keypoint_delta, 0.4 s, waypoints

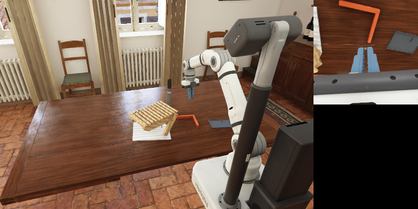R 234 679 1260, 11 98 -19, 92 -2 40, 6. Base. Camera 874, 0 50 86, 100 0 0

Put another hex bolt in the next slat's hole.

R410494444463502587449502587 B500500500
